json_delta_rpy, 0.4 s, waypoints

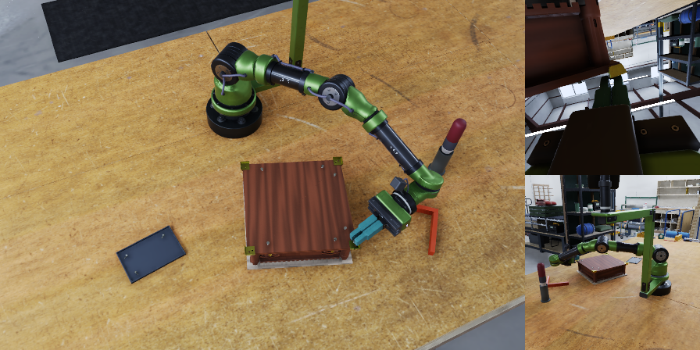R 555 85 110, 17 -96 -21, 98 18 -1, 6. Camera 943 -341 1097, -53 24 -81, 41 91 1

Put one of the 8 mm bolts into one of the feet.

{"arm": {"position": {"x": -0.4, "y": -0.9, "z": -3.0}, "rotation": {"roll": 0.0, "pitch": 0.0, "yaw": -0.8}, "grip": 0.00}}
